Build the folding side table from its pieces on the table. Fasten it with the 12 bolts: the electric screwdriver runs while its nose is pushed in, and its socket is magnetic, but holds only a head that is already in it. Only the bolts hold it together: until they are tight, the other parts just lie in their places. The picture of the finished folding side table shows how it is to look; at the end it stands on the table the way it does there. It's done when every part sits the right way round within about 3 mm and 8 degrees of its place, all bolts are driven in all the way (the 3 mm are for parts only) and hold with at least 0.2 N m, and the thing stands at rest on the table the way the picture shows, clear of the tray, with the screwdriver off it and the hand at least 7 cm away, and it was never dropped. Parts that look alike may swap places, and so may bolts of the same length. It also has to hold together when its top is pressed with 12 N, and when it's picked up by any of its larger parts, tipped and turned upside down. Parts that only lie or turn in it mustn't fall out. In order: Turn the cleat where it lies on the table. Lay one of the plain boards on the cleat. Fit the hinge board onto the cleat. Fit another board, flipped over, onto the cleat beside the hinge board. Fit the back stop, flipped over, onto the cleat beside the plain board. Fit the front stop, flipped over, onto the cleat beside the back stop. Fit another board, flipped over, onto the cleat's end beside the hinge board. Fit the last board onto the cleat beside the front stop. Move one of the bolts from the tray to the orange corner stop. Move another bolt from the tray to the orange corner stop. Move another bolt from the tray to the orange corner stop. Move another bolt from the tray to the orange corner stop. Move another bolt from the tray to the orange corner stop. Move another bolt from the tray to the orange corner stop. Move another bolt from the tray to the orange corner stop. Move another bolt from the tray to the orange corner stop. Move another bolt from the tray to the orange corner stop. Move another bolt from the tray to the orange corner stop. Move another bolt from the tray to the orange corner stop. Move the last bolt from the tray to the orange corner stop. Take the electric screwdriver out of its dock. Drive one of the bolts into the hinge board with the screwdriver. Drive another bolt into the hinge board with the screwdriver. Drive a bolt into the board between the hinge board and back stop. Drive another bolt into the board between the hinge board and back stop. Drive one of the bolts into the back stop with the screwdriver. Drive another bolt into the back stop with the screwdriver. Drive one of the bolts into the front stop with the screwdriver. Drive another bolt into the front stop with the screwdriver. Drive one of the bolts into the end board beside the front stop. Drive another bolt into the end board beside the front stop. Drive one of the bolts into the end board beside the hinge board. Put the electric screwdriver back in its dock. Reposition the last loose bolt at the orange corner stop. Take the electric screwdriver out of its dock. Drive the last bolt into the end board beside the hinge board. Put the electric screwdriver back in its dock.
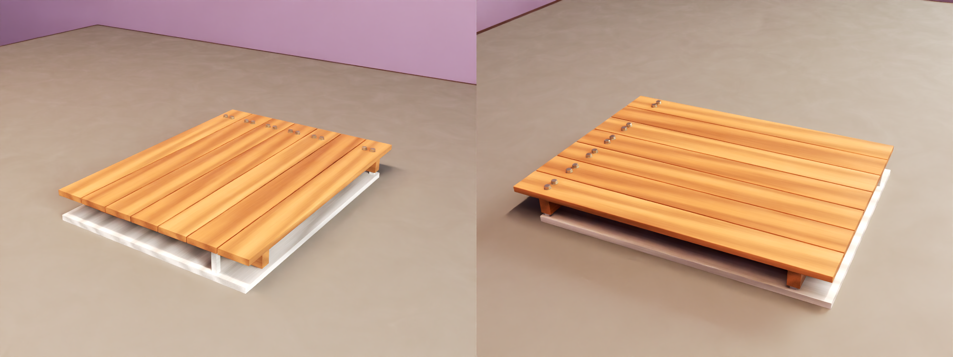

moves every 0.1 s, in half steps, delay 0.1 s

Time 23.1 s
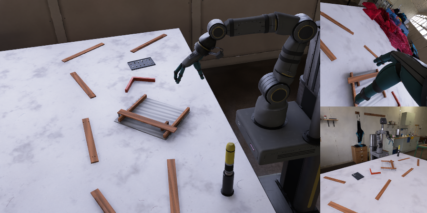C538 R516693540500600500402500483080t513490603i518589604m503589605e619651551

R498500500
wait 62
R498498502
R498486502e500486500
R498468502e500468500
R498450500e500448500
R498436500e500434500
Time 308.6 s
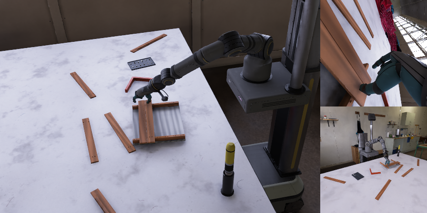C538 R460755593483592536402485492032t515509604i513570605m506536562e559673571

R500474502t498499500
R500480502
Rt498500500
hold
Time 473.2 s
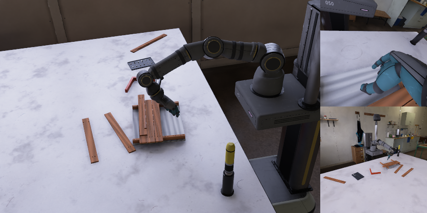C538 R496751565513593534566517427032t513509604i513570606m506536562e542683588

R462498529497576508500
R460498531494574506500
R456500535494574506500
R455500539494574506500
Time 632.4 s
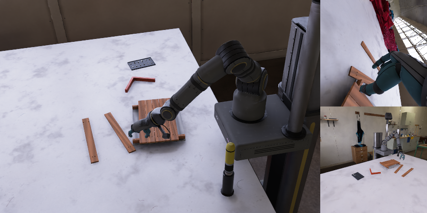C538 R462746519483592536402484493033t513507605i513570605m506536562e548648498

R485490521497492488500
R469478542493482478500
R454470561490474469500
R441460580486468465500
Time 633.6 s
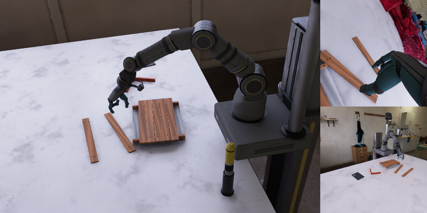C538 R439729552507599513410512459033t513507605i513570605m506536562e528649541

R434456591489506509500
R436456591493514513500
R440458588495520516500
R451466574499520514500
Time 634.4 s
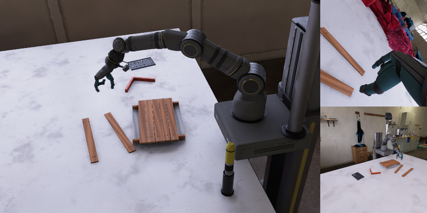C538 R424720572498600508405501470033t513507605i513570605m506536562e521661551

hold
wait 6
Rt500499500i500502500
Rt500494500i500508500
Rt500488500i500514500
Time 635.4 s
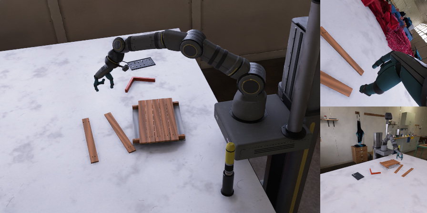C538 R424720573498600508404500470036t513506605i513573606m506536562e521661551

Rt500485499i500515499
Rt500488498i500510498
hold
hold
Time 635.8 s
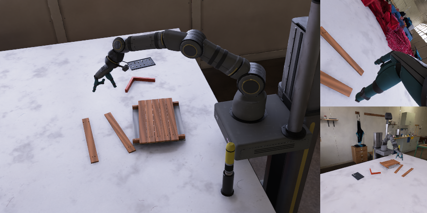C538 R424720573498600508404500470058t513491603i513588604m506536562e521661551

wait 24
R500500498t500507501i500497501
R497506488500502500500t500511498i500492501
R496518474502502500500t500515492i500489496
R493534450504504498500t500514487i500488490
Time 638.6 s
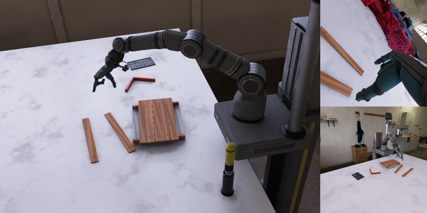C538 R423720572498600508404500470052t513496604i513585605m506536562e521661551

R489548429506506496500t500508490i500489487
R486560409508506495500t499501500i500498500
R483568399510506495500t500505499i501495499m500500498
R483568395512506497500t500506498i501495498m500500497
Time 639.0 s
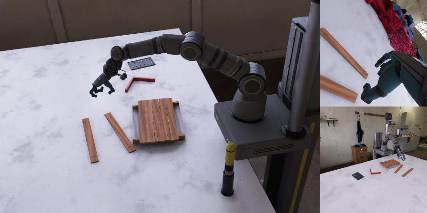C538 R422726563500599511404503473032t513509593i512571595m506536562e519661546

R483570393512504497500i501494496
R483566393512502499500m500500497
R485568395512500501500t500496499i499503497m500500503
R485568397512500505500
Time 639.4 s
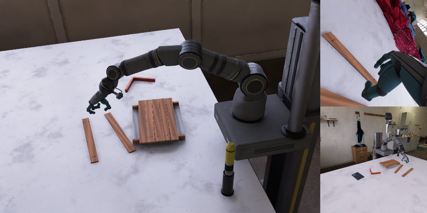C538 R419738545502598518403506476024t513514591i514565594m506536558e516667533

R485570397513498507500
R485572397511496509500t500499500i500501500
R485572397511494509500
R487570397511494509500
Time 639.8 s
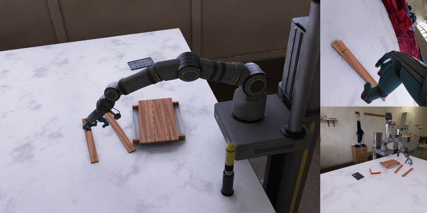C538 R416749530499597524403505475029t513510591i513569591m506536562e514674523

R489570401509492511500
R490568412509492509500
R491568432507494510500
R495560456
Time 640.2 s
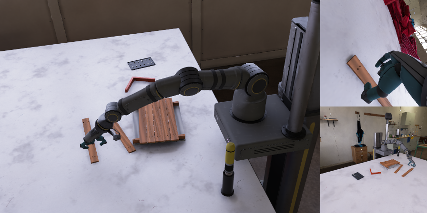C538 R414759516494596528404502472029t513510591i513569592m506536562e514682516

R498552476
R499536490
R500524498
hold
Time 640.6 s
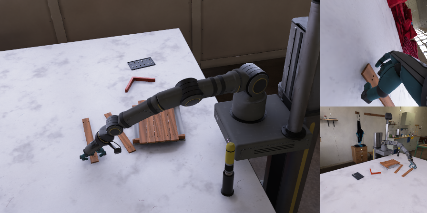C538 R414767511491595530404500471029t513510591i513569592m506536562e514691513

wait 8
Ri500501500
hold
hold
Rt500502500i500498500
Rt501508500i501492500
R500500502t501513500i501488501
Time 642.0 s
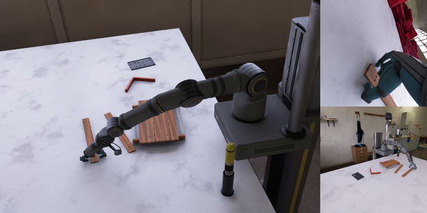C538 R414768511491595530404500471029t513510591i513569591m506536562e514692513

Ri501488501
R502502502i501493500
R502504502t500497499i500498498
Rt500500498i501494497m500500498
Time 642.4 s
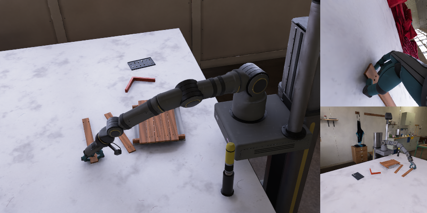C538 R413768510490595530404499471016t514519592i514560593m506536562e514692513

Rt501505497i502490495m500500497
Rt501508498
Rt501511497i502488496m500500497
Rm500500497
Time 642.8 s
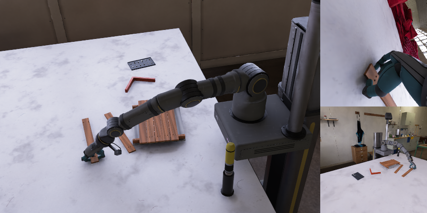C538 R414769511491595530404500471016t514518590i514558591m506536559e514692513

hold
Rt501511496m500500497
hold
Rm500500497
Rm500501498
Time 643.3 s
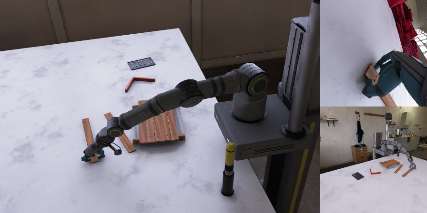C538 R414768511491595530404500471016t514518591i514558591m506536555e514692513

hold
Rm500501499
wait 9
R502502498
R507502491
R519502481
R532502468
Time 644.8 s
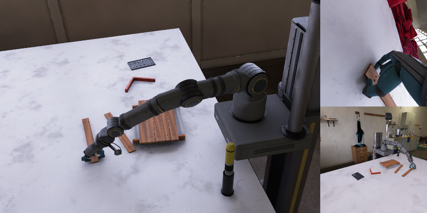C538 R414768510491595530404500471017t513518591i514559591m506538553e514691512

R543502455t502511496
R550502444
R554502436
R556500434
